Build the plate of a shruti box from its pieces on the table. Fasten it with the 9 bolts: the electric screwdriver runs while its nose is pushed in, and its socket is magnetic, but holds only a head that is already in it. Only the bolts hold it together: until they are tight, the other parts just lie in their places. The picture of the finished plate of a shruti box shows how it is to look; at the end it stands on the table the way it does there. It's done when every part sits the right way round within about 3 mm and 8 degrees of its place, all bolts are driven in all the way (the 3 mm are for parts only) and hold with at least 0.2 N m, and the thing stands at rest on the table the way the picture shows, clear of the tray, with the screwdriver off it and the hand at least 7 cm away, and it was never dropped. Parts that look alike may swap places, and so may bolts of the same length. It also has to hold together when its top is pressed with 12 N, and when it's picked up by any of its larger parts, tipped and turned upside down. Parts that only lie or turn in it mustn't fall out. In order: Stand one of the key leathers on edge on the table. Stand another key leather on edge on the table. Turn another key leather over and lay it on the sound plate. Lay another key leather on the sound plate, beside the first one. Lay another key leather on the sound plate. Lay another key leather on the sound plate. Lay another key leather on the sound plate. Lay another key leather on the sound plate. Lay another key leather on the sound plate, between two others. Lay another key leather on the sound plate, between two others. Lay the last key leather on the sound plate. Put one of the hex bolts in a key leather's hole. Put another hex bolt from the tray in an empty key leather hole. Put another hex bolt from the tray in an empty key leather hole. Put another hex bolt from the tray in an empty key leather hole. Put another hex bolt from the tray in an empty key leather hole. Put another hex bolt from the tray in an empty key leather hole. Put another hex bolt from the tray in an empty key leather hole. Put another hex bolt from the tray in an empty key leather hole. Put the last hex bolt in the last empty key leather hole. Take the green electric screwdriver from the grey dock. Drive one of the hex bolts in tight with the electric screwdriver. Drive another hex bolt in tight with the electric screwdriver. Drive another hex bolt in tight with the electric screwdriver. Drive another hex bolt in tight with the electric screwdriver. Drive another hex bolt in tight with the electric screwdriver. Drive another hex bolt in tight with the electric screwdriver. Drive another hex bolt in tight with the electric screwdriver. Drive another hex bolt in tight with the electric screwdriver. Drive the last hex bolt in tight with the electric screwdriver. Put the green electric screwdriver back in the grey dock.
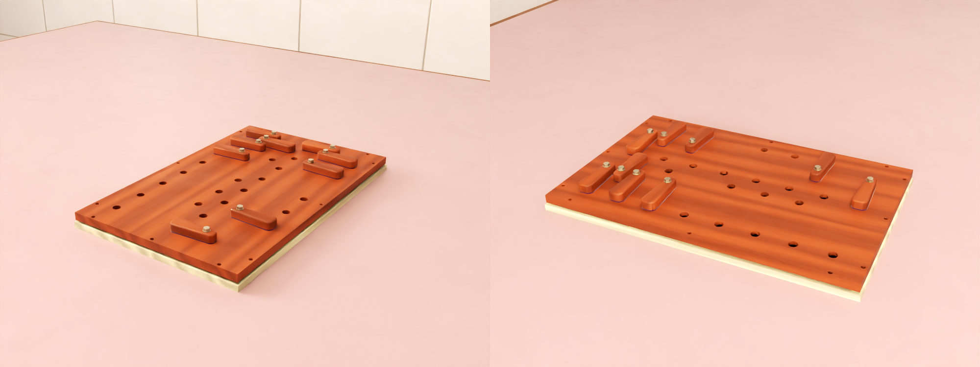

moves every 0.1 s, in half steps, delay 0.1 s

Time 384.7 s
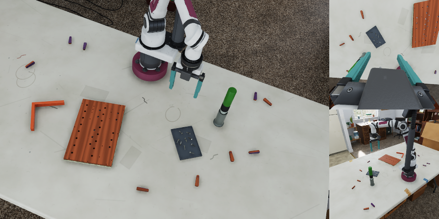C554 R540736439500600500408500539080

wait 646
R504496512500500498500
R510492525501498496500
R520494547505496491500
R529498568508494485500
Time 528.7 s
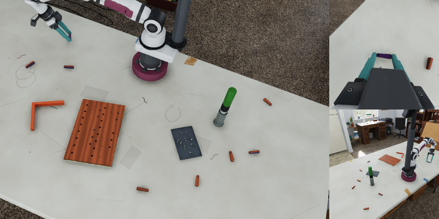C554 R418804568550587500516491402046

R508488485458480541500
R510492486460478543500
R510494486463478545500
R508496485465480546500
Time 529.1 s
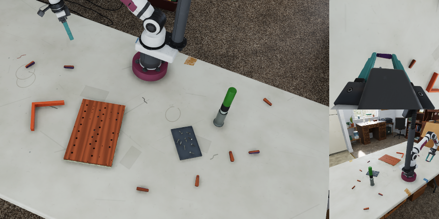C554 R420802565525595479536471411046

R508498485467480546500
R508498487471480545500
R508498487473482545500
R506500487477484542500
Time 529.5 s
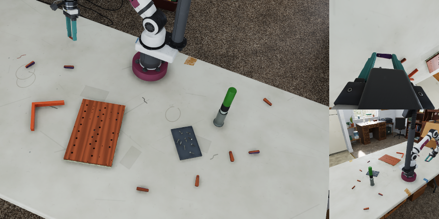C554 R422801562498591459559468426046

R506502489478484542500
R506502489480486542500
R506506489482486541500
R506510489484488541500
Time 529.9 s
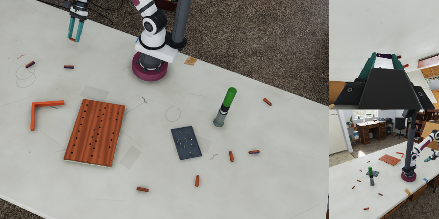C554 R423802559477579443575478438046

R506516489484488541500
R507522491488490536500
R505526493492494526500
R503528495494496515500
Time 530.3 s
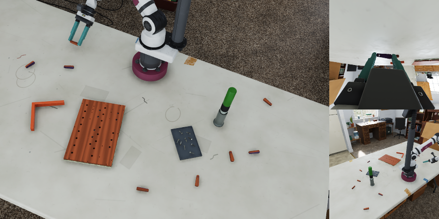C554 R424805557461563433584494446046

R502526498497498507500
R500520500
R500512500
R500506500502500500514
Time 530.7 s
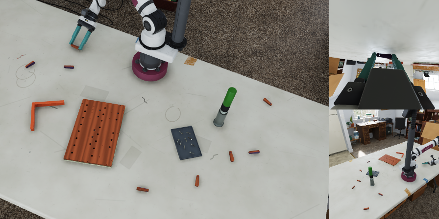C554 R425810556458558430585499448046

R500504500500500500507
hold
R500500500
hold
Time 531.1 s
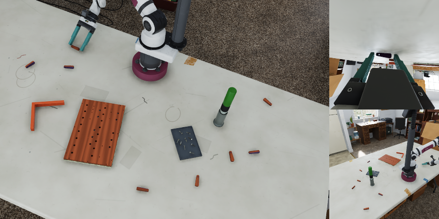C554 R425811556458558430585498448059

hold
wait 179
R500492500502500500500
R500478500504500499500
R500470500513500494500
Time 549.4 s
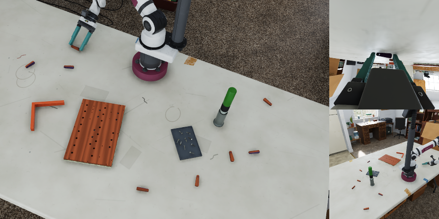C554 R425811556458558430585499447053

R502468500530500483500
R502472500542500475505
R502480500548498470500
R500488500548498472500
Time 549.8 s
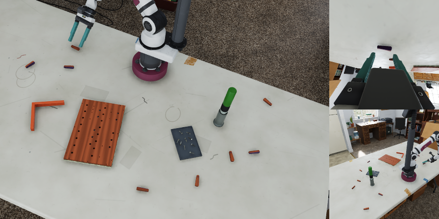C554 R425805557463571441585500447053

R498492500544498474500
R498494500539500477500
R498496500533500480500
R500496500531500481500
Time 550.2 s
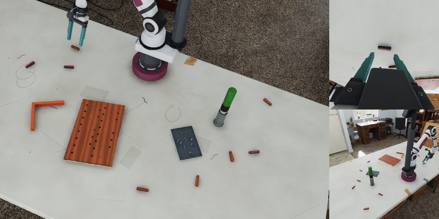C554 R425802557481594471586501448058

R502496500531500481500
R500498500531500481500
R500498500535500480500
R502498502539500475500
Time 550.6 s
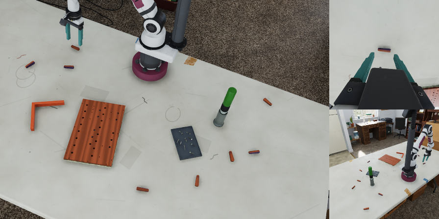C554 R425802557493599491586502449058

R500496502546500472500
R500498502552500469500
R498500502556500469500
R498504502556498469500
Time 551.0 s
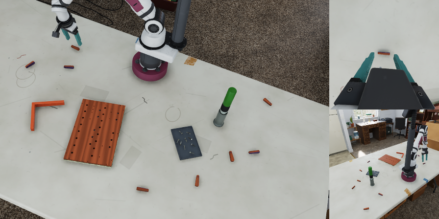C554 R425801557514596525586501450058

R500510502552498471500
R502518500541500477500
R502524500526500484500
R502522500515498491500
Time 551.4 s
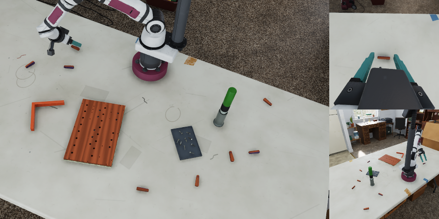C554 R425803558531576557587501450058

R500512500506498497500
hold
hold
hold
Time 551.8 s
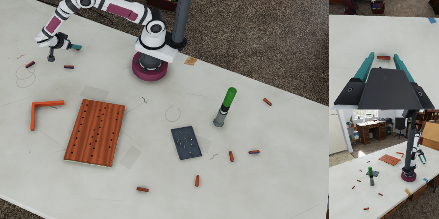C554 R425805558534571562587501451058

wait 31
R500508500
R500516500
R500520500
R500518500
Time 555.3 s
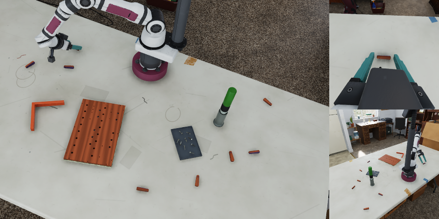C554 R425807558534571562587501451058

R500516500
R500512500
R500508500
R500506500
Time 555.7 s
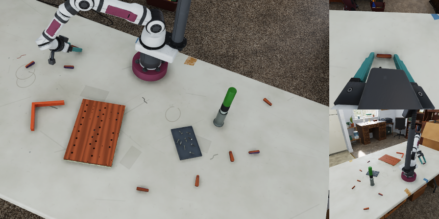C554 R425810558534571562587501451058

hold
hold
R500502500500500500460
R500502500500500500460
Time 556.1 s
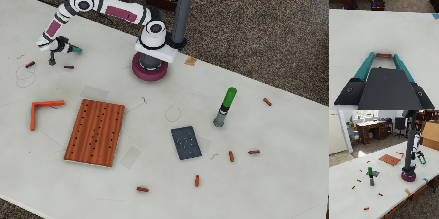C554 R425811558534571562587501451058

R498502502500500500460
R500502502500500500490
R500502502500500500490
R500502502500500500490
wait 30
R500496500
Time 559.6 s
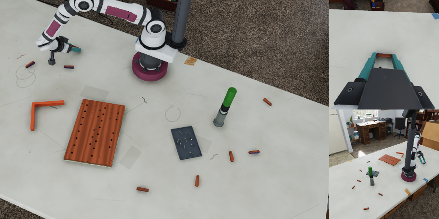C554 R425811558534571562587501451046

R500482500
R501464494497494496500
R503446479492482487500
R506442465488470478500
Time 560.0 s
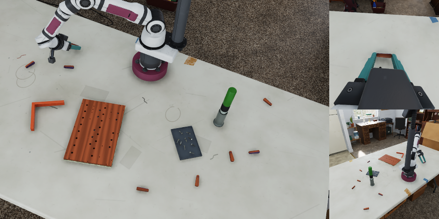C554 R425806557533571562589498454046

R508452452485462468500
R509466444482456462500
R508478440482454462500
R510484440482452462500
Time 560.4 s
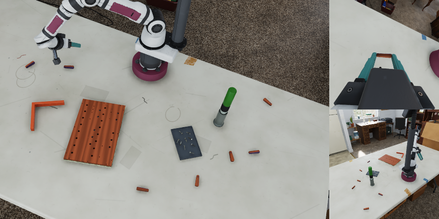C554 R427796547531571563595474483046

R510488440481452460500
R512490439481454460500
R513494441481454460500
R515494441481452460500
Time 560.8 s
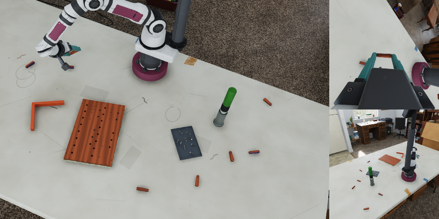C554 R429794534529571564583449520046

R515494441484452462500
R517496443484454462500
R517498443483454460500
R517498443483454460500
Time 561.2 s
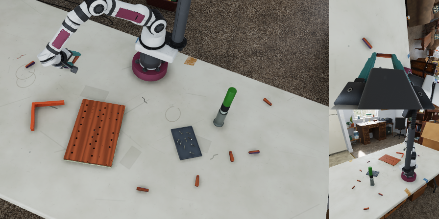C554 R432792522526571565554433551046

R517498443486452462500
R519496442486452462500
R519496442485454460500
R519496444487454460500
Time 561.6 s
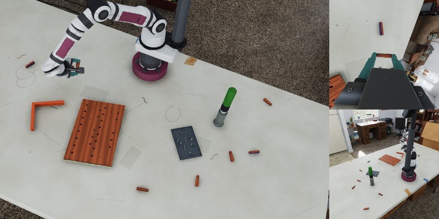C554 R435792511523571567518430569046

R519498444488452461500
R521500444488452461500
R521500444487454460500
R522500446487454460500
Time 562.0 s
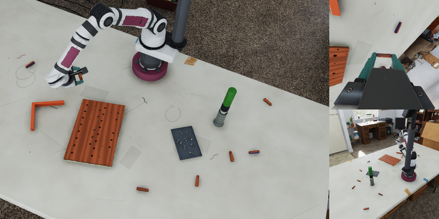C554 R439792498519571568467439572046

R524502445487454460500
R525504445489452459500
R524508447489452459500
R524512447489454459500
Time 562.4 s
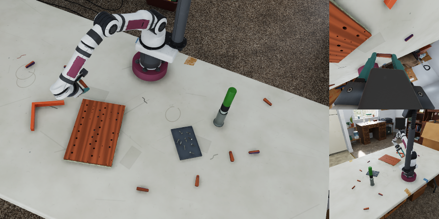C554 R444792486517570569429460558046

R526516449491454459500
R526524451492454461500
R523536456490458463500
R519544465493468471500
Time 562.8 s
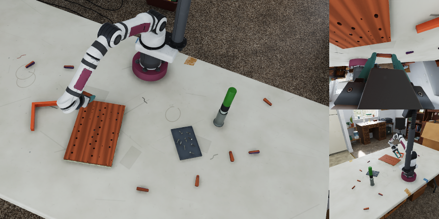C554 R449797475514570570406488531046

R511542478495482485500
R503530491497492494500
R500516498
hold
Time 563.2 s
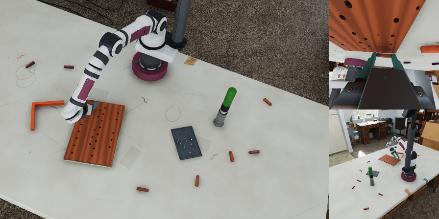C554 R451804471513570570402499519046

hold
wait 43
R500502500
R500508498498500500500
R500510498
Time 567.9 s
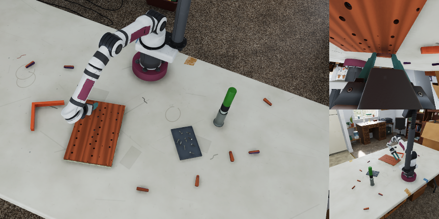C554 R451805471513570570402499520046

R500510498
R500508498
hold
R500502500
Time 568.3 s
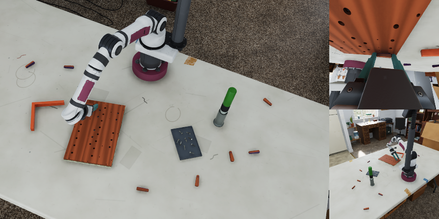C554 R451807470513571569402499520046

R500502500
R500502500
R500502500
R500502500500500500514
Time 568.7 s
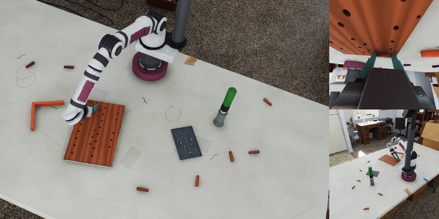C554 R451807470513571569402499520046

R500500500500500500507
hold
hold
hold
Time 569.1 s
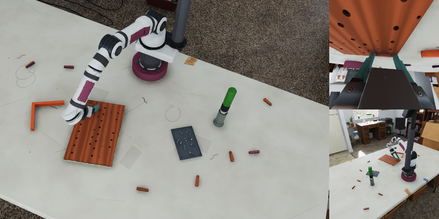C554 R451807470513571569402499520053

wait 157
R500496500
R500484500
R510472498500502500500
R536470496498506500500
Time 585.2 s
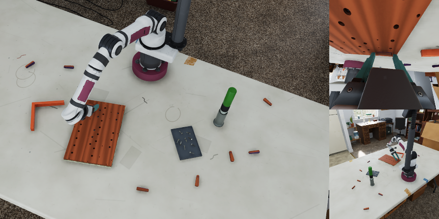C554 R451806470513571569402499520053

R563474492496510501500
R587480484494516501500
R599484476494522501500
R607488470494526501500
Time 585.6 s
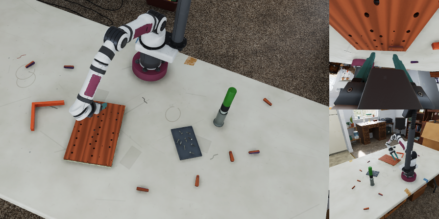C554 R463801469517573566403498526053

R607492470494528501505
R607496470494528499500
R607498470494530499500
R609498472493530497500
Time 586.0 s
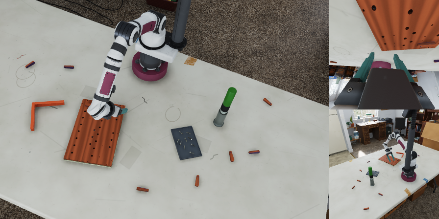C554 R485799463526576559410498543058

R610498476495530497500
R610498480495530497500
R609500486497532496500
R610500492497532494500
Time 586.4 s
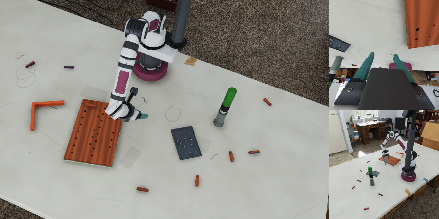C554 R508799458538578550420500560058

R611502500497530494500
R611500508499530494500
R610500514501530492500
R609500521501530492500
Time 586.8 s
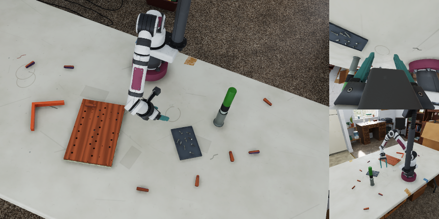C554 R528799458547578541432503574058

R606500527501528492500
R603500536503528491500
R602500542504528489500
R601500546504526489500
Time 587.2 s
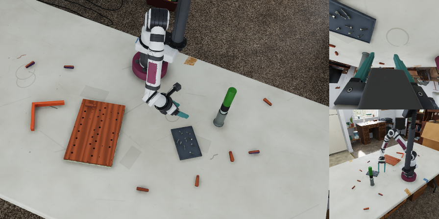C554 R553799464559575530450505587058

R597500551504524489500
R594502556506526489500
R593502558506524489500
R591504560506522487500
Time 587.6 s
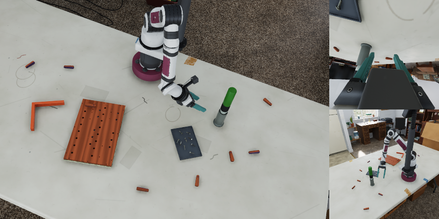C554 R574799475568570521467504594058

R589506562506522487500
R589510562506522489500
R587512561506518489500
R582514556506516489500
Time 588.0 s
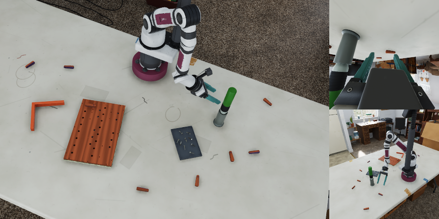C554 R594801488576564512483502599058

R572516545505514491500
R552518532503508493500
R532518519501504496500
hold
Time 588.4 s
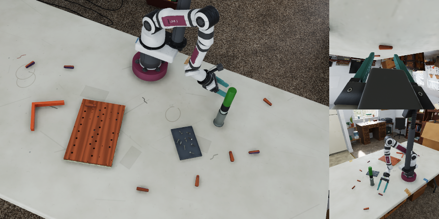C554 R608804497580560507492499600058

R504502501
hold
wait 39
R500502500
R500508498
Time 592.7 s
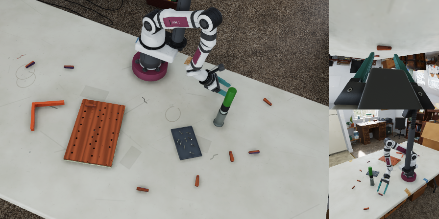C554 R610805498581559506493499600058

R500516498
R500518498
R500518498
R500516498
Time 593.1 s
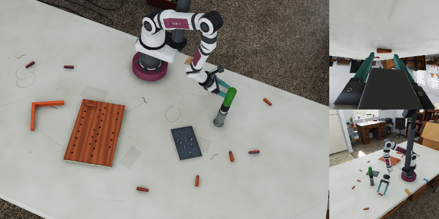C554 R610808498581559507493499600058

R500514498
R500510500
R500506500
hold
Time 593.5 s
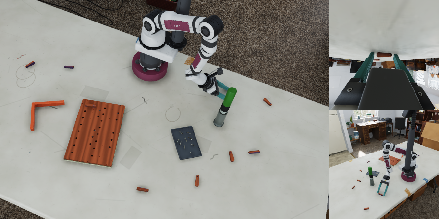C554 R610811498581559506493499600058

R500502500
R500502500500502500460
R500502500500502500460
R500502500500500500460
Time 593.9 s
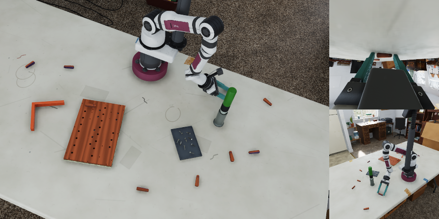C554 R610811498581558506493499600049

R500502500500500500490
R500502500500500500490
R500502500500500500490
hold
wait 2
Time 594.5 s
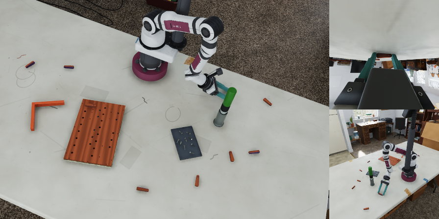C554 R610811498581558506493499600046

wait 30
R500500500
R500488500
R500470498
R495444495507502503500
R492424487513504506500
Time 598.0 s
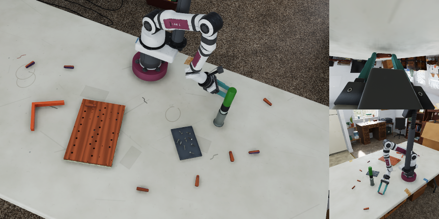C554 R610808498581558506493499600046

R484426478520508509500
R479440473524510510500
R472454468529512514500
R468466465529514516500
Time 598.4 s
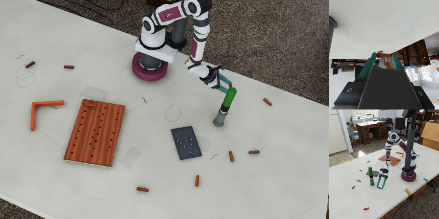C554 R607794494578562510499486599046

R461474462529516518500
R455480463530518519500
R447484460532520521500
R440486457534520523500
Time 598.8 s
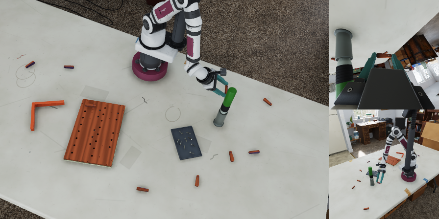C554 R598787486570569516515464592046

R428488455537522526500
R415492453537524528500
R403494455537526530500
R398496458538528532500
